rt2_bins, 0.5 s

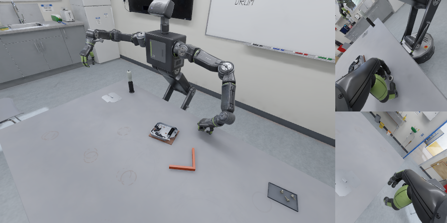R 466 -378 244, 0 0 -100, 97 25 0, 37, tips 15 21 124, 24 73 125, 6 73 125, -10 40 66, -21 39 59. L 257 566 -5, 1 -2 -100, 0 100 -2, 14, tips 17 -26 106, 17 -68 107, 6 -44 74, -10 -40 66, -21 -39 59. Base. Camera 945 833 714, -59 -50 -63, -66 75 2

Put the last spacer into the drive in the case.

0 128 128 128 128 128 128 158 128 128 128 128 128 128 128 128 128 128 128 128 128 128 128 128 128 129 128 128 128 249 129 124 126 129 132 126 128 128 125 128 128 125 129 128 126 128 128 128
